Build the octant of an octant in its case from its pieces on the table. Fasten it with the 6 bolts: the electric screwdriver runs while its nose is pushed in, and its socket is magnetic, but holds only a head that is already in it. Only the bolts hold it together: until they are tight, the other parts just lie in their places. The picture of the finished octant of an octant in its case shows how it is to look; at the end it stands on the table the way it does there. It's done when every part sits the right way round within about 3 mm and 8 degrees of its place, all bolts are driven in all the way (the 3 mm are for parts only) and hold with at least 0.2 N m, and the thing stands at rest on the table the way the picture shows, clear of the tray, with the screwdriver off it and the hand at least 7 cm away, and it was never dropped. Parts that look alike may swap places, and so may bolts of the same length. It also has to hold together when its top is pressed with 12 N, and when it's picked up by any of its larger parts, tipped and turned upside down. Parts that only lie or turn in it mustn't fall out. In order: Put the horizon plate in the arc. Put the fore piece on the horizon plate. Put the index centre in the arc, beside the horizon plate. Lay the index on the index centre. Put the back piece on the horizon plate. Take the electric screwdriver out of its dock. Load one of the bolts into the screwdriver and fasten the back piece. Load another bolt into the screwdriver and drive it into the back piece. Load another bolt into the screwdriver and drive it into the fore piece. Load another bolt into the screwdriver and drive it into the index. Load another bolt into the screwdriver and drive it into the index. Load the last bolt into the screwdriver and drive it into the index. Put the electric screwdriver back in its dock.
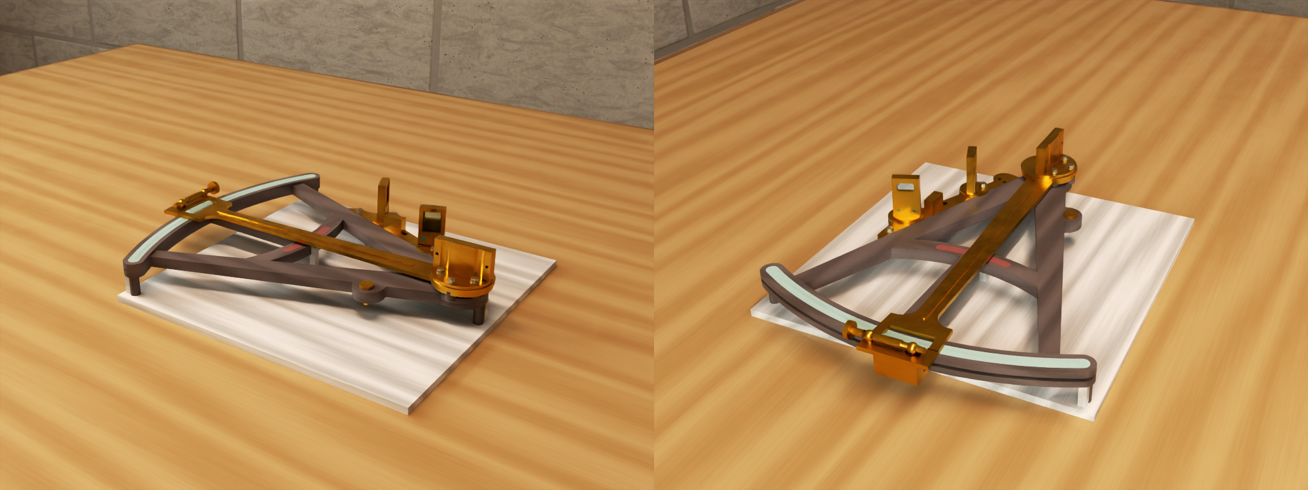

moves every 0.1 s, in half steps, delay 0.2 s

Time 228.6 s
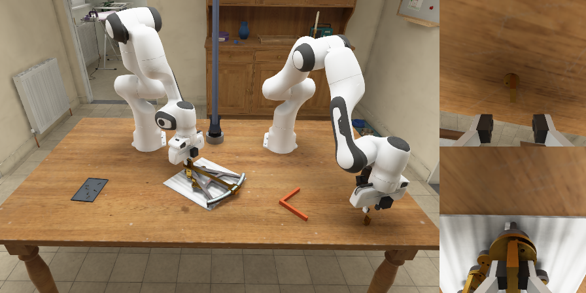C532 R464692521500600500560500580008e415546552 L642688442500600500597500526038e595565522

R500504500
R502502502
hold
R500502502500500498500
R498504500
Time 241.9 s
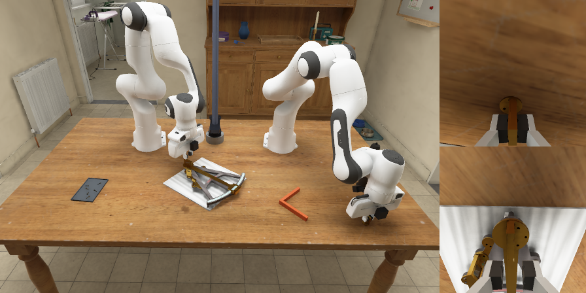C532 R465684522500600500560500580018e423543576 L642701442500600500597500526007e600572517

L500500500500500500497
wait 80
R498494498 L498494500
R490472492 L498476500
R479456479500500500503 L492454502
R456464458502498502500 L472438509500502500500
R431484441504498504500 L443442519500506500500
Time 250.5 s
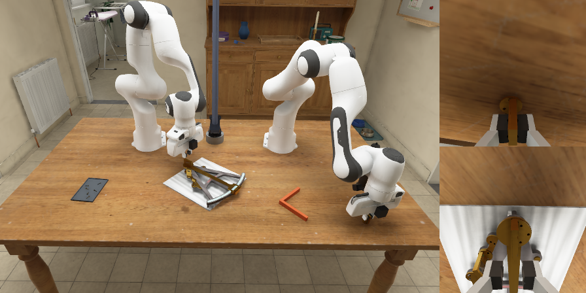C532 R463680520500600500560500580018e423543581 L642698442500600500597500526007e599571518

R415498434504498506495 L419458522500508500500
R411502434504496506494 L405476525502508500500
R405504439504496506500 L397484527502510500500
R400504447502498506494 L397486527500510500500
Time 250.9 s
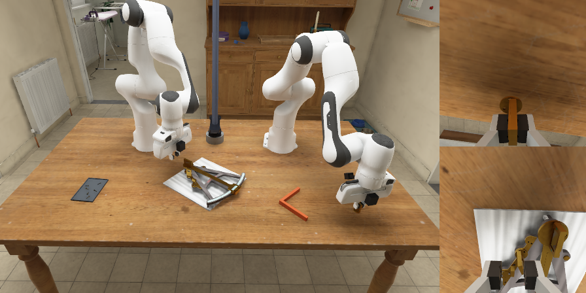C532 R449677508498600502558499581021e422542583 L629687446500600500598500522007e594561526

R398504457502498506500 L399484525500510500500
R398504465504498506500e483500469 L399484525502510500500
R395504473504498508500 L401484525502510502500
R393504475502496508500 L401488527502510502500
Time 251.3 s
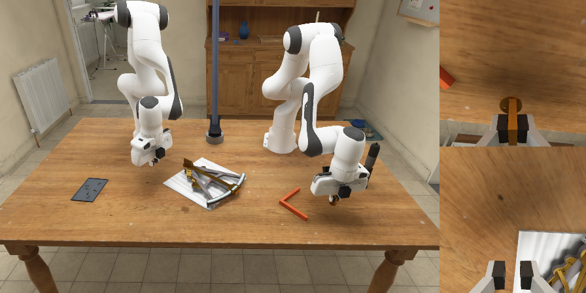C532 R428678498494600505556499583014e418542573 L607684452501600500599499515007e588555534

R391504477502496506500 L401486527500510500500
R391506477502498506500 L398484529500510500500
R391504475504498506500 L398486529500510500500
R391504473504498506500 L399490527502510502500
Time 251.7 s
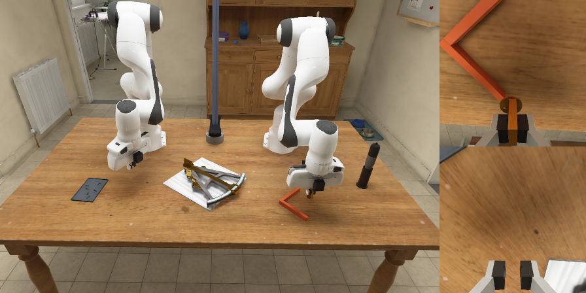C532 R405679492490599507554499584014e412542567 L586681458501600500600499508007e582550540

R393504475502498506500 L399490527502510502500
R395504477502496506500 L397490527500510500500
R403504477502496506500 L397492525500510500500
R417504480502498506500 L399496525502510502500
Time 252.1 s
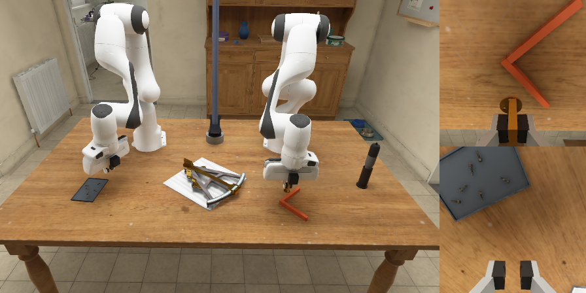C532 R383679487486599509552499585014e400543560 L565678464500600500600500501007e578548546

R443504485 L399496525500510502500
R466502490502500504500 L397498527500510500500
R486500495 L397502527500510500500e466504502
L397504527500510502500
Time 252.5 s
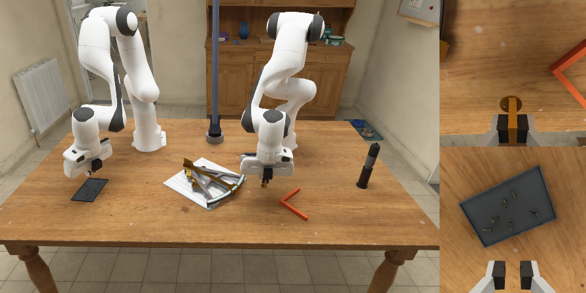C532 R367680484483598511551500586014e390545557 L543677469500600500600500494007e573547548

L396502529500510502500
R500500500 L398500531500510500500
L398500529500512500500
L401504527500510500500
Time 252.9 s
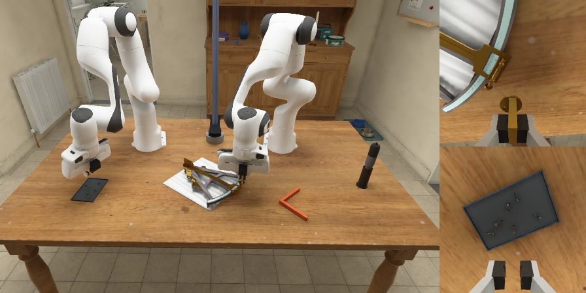C532 R367680483482598511551500586014e389545556 L521678475500600500599500487007e567549548

L401504525500510502500
L401504527500510502500
L399502527500510502500
L399504527500510500500
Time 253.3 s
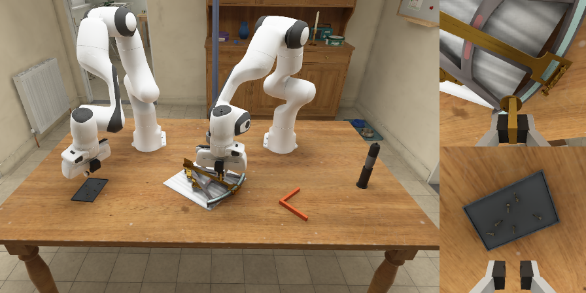C532 R367680483482598511551500586014e389545556 L500679481500600500598500479007e560551547

L409514526500510500500
L427526522500508502500e456528490
L453542514
L478548505
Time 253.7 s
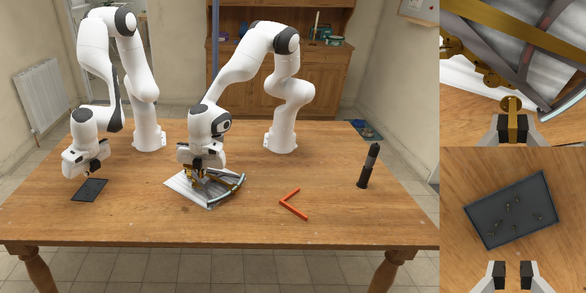C532 R367680483482598511551500586014e389545556 L480681486501600501596499473007e552556544

L494544500
L498530500
L500516498
hold
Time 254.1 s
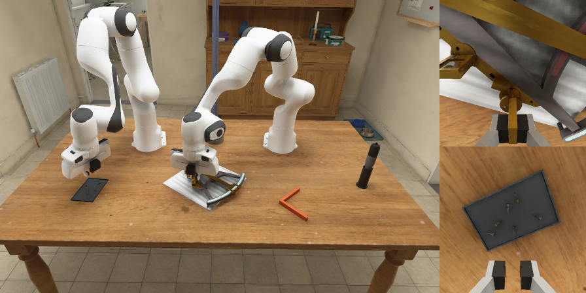C532 R366680483482598511551500586014e389545556 L475690488500600500596500472007e545562541

hold
hold
hold
hold
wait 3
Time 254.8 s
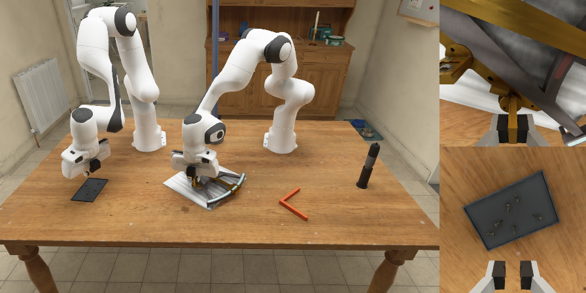C532 R366680483482598511551500586014e389545556 L475691487500600500596500472007e544563540

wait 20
L500500502
L502502504498502500500
hold
L500504502
L500504500
L500506500
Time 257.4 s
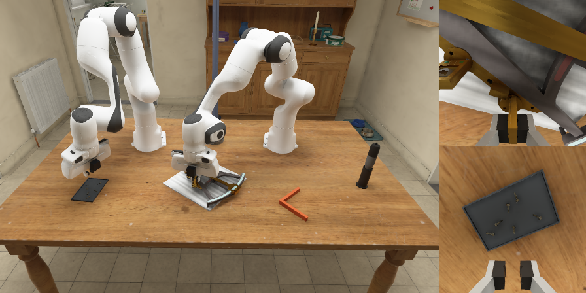C532 R366680483482598511551500586014e389545556 L475691488500600499596500471007e544563540

hold
L502502500
L500500500
L500500502
